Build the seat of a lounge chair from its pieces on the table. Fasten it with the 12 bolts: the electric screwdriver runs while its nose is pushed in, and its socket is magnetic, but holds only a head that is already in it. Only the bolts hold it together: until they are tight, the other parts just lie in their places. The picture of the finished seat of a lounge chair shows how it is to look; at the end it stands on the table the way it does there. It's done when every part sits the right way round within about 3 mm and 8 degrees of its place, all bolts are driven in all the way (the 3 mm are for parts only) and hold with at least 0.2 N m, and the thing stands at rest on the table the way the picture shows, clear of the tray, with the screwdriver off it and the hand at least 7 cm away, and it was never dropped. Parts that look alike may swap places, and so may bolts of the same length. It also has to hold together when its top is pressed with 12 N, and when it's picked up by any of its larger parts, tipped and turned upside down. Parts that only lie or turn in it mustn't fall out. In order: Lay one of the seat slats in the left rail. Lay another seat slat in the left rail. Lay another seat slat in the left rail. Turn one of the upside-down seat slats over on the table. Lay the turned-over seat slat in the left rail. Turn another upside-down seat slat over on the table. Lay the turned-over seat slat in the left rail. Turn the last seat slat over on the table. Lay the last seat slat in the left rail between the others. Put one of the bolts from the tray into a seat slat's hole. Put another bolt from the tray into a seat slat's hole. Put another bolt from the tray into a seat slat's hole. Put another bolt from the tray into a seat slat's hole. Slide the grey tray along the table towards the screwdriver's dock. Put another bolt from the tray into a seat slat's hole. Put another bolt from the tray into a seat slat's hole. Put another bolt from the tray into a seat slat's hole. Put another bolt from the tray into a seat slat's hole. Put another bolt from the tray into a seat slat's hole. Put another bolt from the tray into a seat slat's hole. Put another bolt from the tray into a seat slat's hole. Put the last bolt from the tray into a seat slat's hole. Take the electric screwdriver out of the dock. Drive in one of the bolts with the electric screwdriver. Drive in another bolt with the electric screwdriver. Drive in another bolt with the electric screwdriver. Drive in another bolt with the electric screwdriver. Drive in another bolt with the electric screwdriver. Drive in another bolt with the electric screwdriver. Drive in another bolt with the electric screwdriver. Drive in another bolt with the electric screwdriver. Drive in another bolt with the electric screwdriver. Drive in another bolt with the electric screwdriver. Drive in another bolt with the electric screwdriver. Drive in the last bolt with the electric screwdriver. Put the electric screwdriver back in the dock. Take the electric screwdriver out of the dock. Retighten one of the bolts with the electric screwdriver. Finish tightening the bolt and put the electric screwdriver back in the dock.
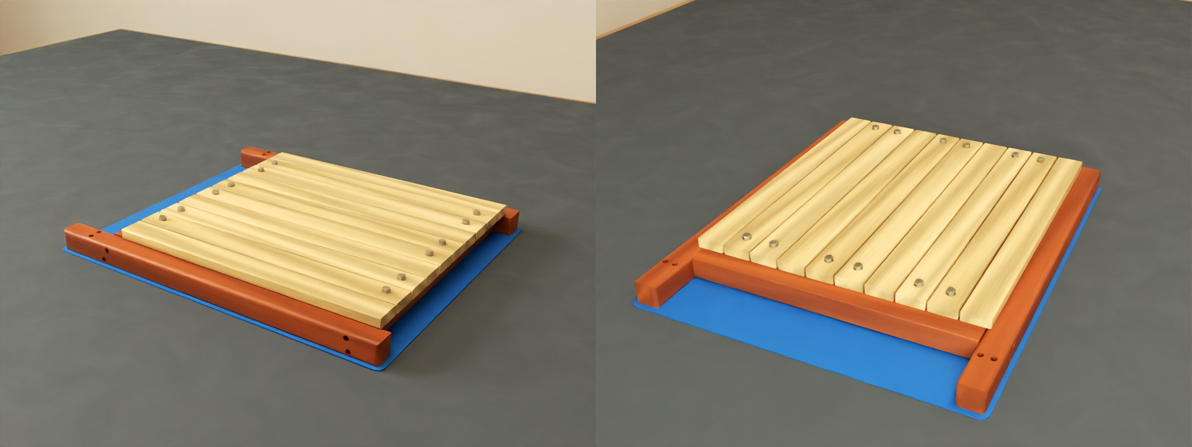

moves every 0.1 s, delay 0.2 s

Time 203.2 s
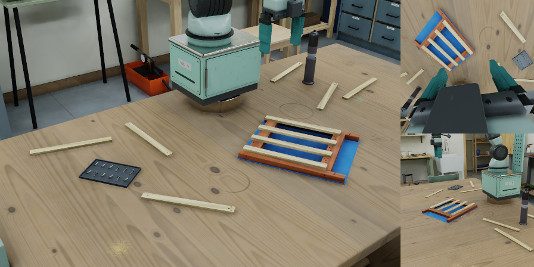C530 R548601538500600500418500443094e520513609

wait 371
R500498500
R500496500
R497495501
R493495503500500500460
R485498506500500500460
R477503510500500500460
R468512513500499500464
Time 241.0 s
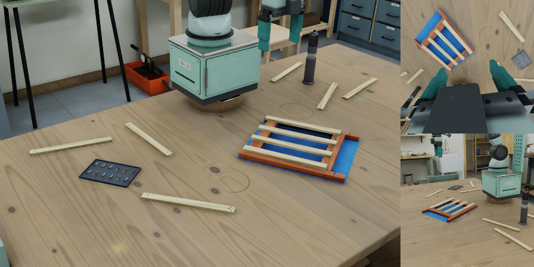C530 R547600539500600500418500443094e519512610

R463520515
R459527516
R458531517
R458532518
R458533518500499501500
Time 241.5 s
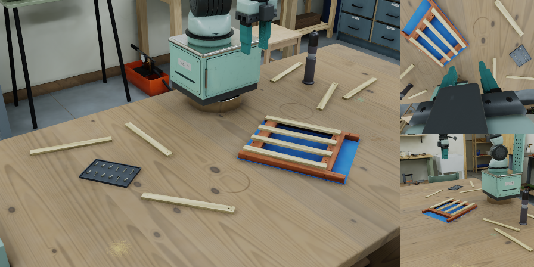C530 R531607546500600500419500442050e514510616

R459533517
R458534517500499500500
R459534516
R460534516
R460535516500499501500
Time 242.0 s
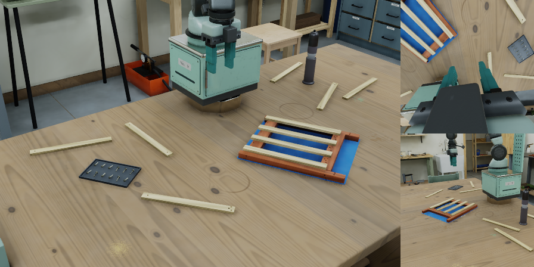C530 R510624555500600500419500441050e509510615

R461535515
R460537516
R461536515
R462537516500499500500
R463536515
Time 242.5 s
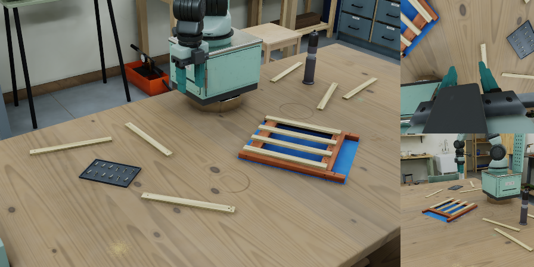C530 R487644564500600500420500440050e498516601

R463537515
R464538514
R466538513500499501500
R470536513
R475533511
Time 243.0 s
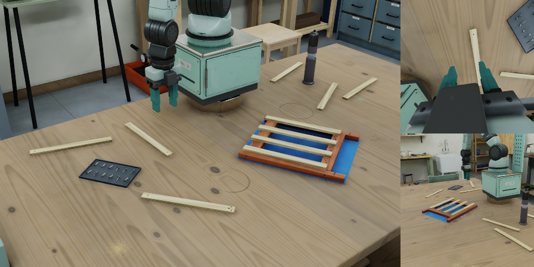C530 R468664572500600500421500439050e477528589

R479531509
R485524506
R491517503500499500500
R495510501
R498507501
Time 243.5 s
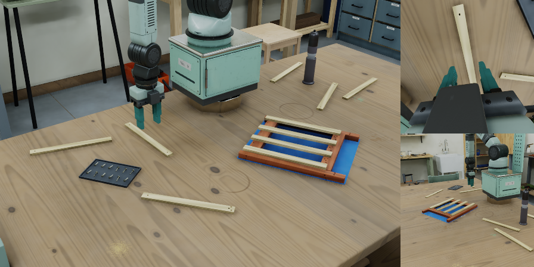C530 R458679577500600500421500438050e464539585

hold
hold
hold
hold
hold
hold
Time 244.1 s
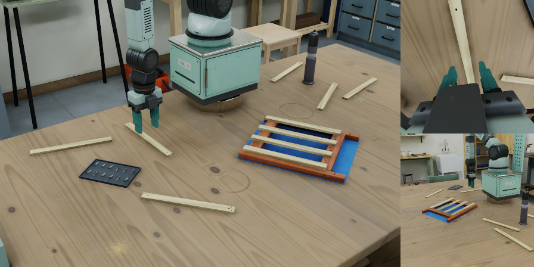C530 R456682577500600500422500438050e462542584

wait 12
R500501500500500500486
R500504500
R500508500
R500514500
R500516499
R500516500
R500512500
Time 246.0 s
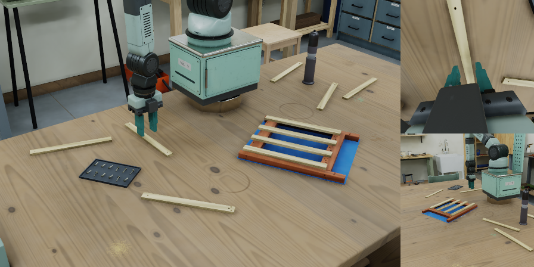C530 R456686577500600500422500438036e460545583

R500508500
R500504500
R500502500
hold
R500500500500500500464
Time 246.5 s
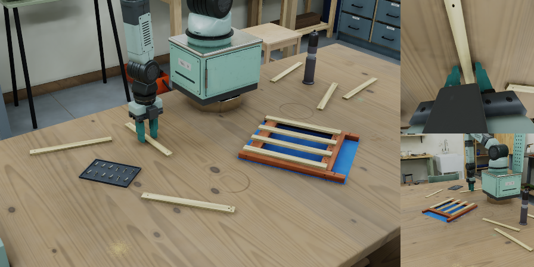C530 R457691577500600500422500438036e458550580

hold
hold
hold
hold
hold
hold
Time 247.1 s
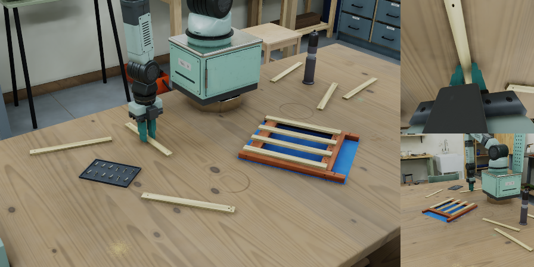C530 R457691577500600500422500438021e458551580

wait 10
R500498499
R500496499
R502492498499500500500
R504488496498500500500
R508482489496500501500
R514478483495499501500
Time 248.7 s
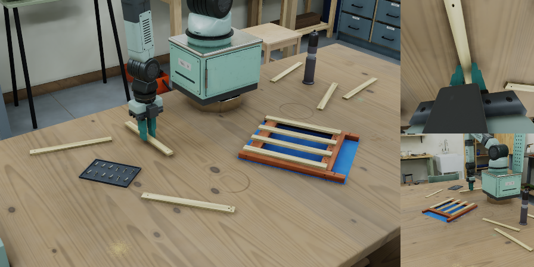C530 R457688576500600499422499438020e459548581

R522477476493499501500
R528476470492499501500
R534477466491499502500
R537476464491498502500
R539477465490498502500
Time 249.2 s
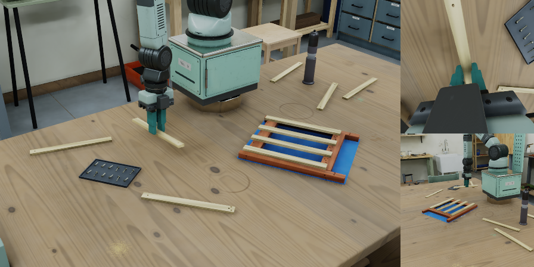C530 R467677565498599488423491437020e468539583

R540478464490499502500
R541479464490499502500
R540481465491498502500e536490501
R541481466491498502500
R543480465490499502500
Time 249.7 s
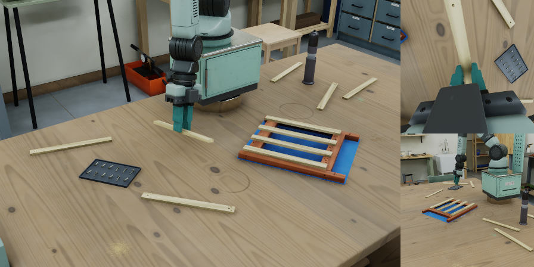C530 R487666547494596472425477438020e489531582

R542481468490499502500
R542481468490499502500
R544482469490498502500
R544483470491498503500
R546483471491499503500
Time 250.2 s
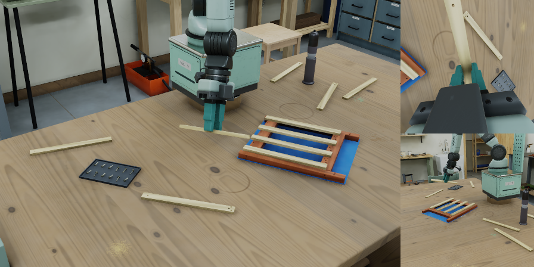C530 R508656529491589456428463441020e510527583

R547484472491499502500
R547486472490499502500e543508509
R547487473490499503500
R543491477491499503500
R539494481491499502500e533514506
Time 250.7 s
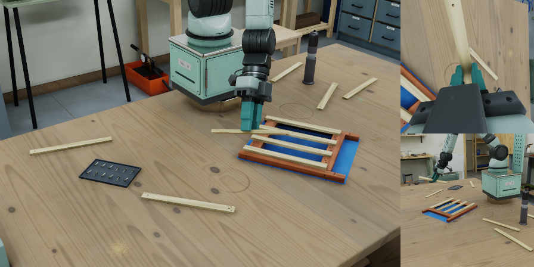C530 R532648514488580441431451447020e534529587

R529499485492499502500
R521502489494499502500
R514503493
R507503497
R503501499499500500500
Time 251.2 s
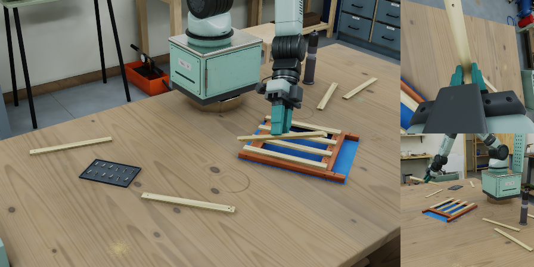C530 R547647505486571432434442453020e550536590

R500501500
hold
hold
hold
hold
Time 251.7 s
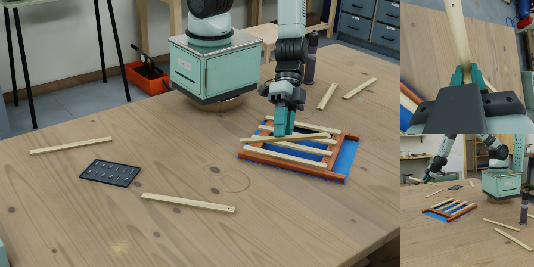C530 R549647505486571431434441453020e551537589

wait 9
R500499501501500500500
R501498502503500500500
R502498506506500499500
R502500511510501499500
R503503513512502497500
R507502514512503495500e550524533
R506501515511505494500e538523526
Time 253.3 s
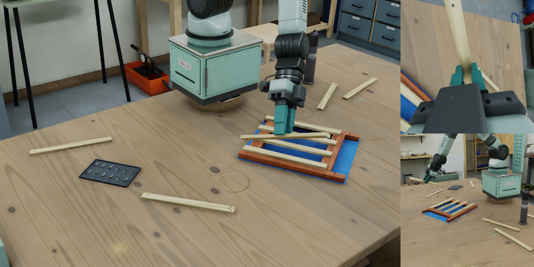C530 R549647508486578439433447448020e561540597

R503504517510509494500
R504506515508512492500
R503507514507515491500
R503507512506516491500
R503507511505517492500
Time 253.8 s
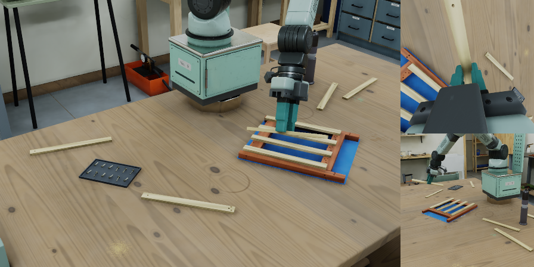C530 R552649515489589455420466451020e574548605

R503507511505517492500
R503506511505517492500
R503506511506518492500e507509501
R503507512506518493500
R503508511506518493500
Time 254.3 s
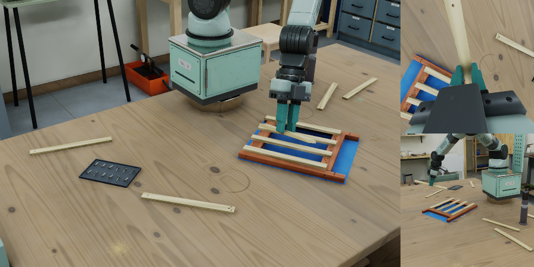C530 R553652521491594466404482476020e577552606

R503508511506519493500
R503507511506518494500
R503507511505518495500
R503507511505518496500
R503508511506519496500e505511499
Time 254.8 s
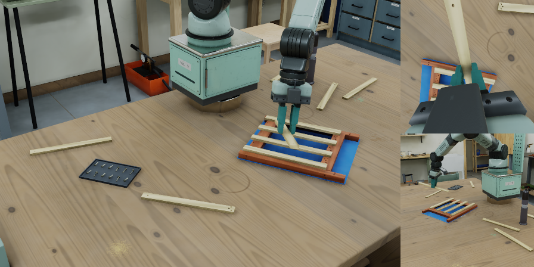C530 R555656527493597477400494505020e579555606

R503508511506519496500
R502508510506519496500
R502507510506518497500
R503507510506518497500
R503507510505518498500
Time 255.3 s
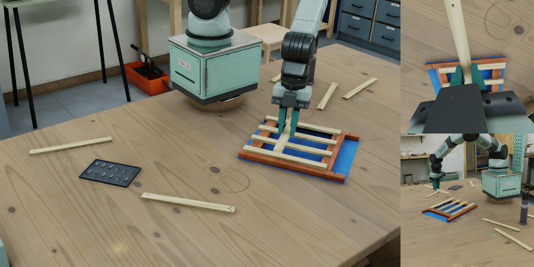C530 R557660533495599490409499540020e581560604

R502507510504519498500e505510501
R502507510503519499500
R503508509502519499500
R503509509501519500500
R503509509500520500500
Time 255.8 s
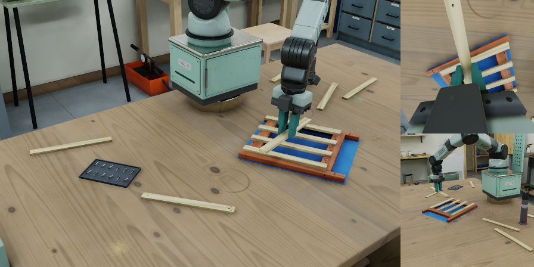C530 R558664538496600499427498568020e583564605

R503509509499520500500
R502508508499520500500
R502508508499520500500
R502508508499520500500e506509506
R502508507499519500500
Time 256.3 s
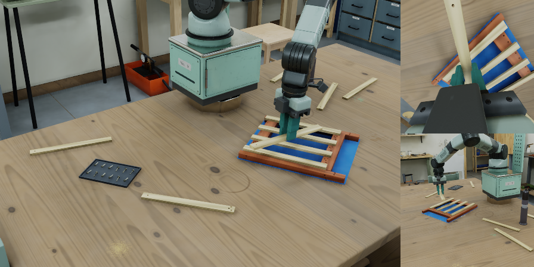C530 R559668542496600500452499588020e585567607

R501508506500520500500
R502508506500520499500
R502507505499519499500e504508505
R502506505499520500500
R501506504499519500500
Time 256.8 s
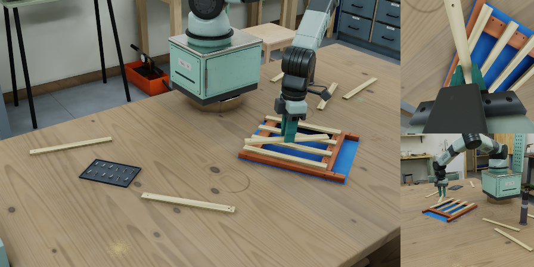C530 R560672545497600500486500599020e587570609

R501507504500519500500
R501507503500519500500
R501507503500519500500
R501508502499517500500
R500509502499514500500e503510502
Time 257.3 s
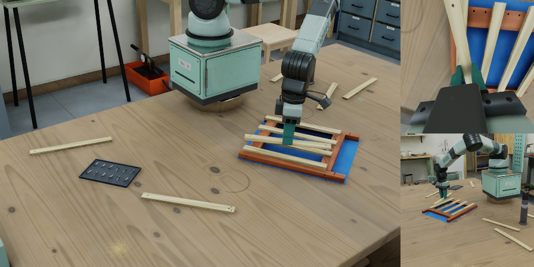C530 R561676547497600500525501597020e589574611

R500509501499509500500
R500508501500505500500
R501506500
R500504500500501500500
R500502500
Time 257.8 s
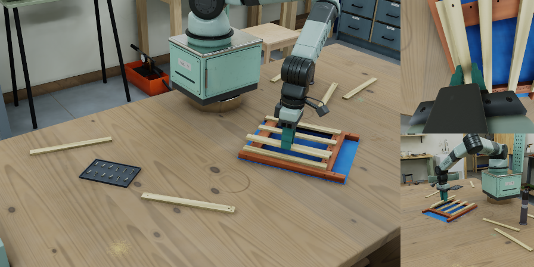C530 R561680548497600500542502591020e590577611

hold
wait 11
R500501500
R500503501
R500504501
R500505500
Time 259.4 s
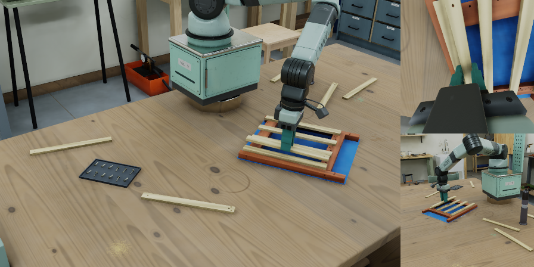C530 R561681548497600500542502591020e590578611

R500504500
R500504500
R500504500
R500504499
R500503500
